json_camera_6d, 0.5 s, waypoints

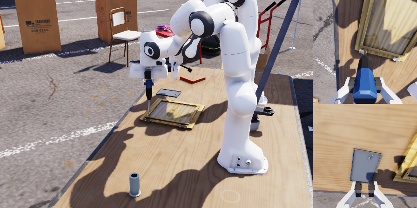R 123 -167 2209, -1 91 42, -18 41 -89, 12. L -40 -112 1826, 1 90 44, 99 4 -10, 32. Camera 901, 0 -90 -43
{"right": {"position": [0.123, -0.167, 2.209], "rotation": [0.983, 0.086, -0.163, -0.184, 0.415, -0.891], "gripper": 0.012}, "left": {"position": [-0.040, -0.112, 1.826], "rotation": [0.102, -0.435, 0.895, 0.995, 0.038, -0.095], "gripper": 0.032}}

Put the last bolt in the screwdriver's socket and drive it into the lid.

{"right": {"position": [0.123, -0.155, 2.211], "rotation": [0.845, -0.220, 0.486, 0.534, 0.357, -0.767], "gripper": 0.012}, "left": {"position": [-0.040, -0.098, 1.831], "rotation": [0.103, -0.435, 0.895, 0.995, 0.038, -0.096], "gripper": 0.000}}
